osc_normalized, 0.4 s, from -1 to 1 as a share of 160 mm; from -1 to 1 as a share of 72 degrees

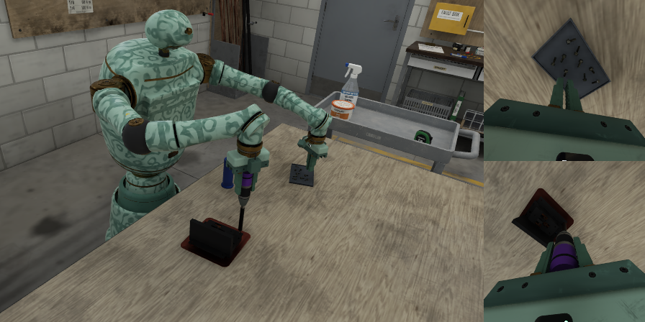R 617 -209 191, 0 0 -100, 48 88 0, 35. L 642 274 43, 0 0 -100, -86 51 0, 7. Base. Camera 1030 -970 784, -43 75 -50, 84 53 9

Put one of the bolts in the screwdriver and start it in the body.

[0.001, -0.003, -0.035, 0.000, 0.000, 0.000, 0.54, 0.000, 0.000, 0.000, 0.000, 0.000, 0.000, 0.85, 0.000, 0.000, 0.000]
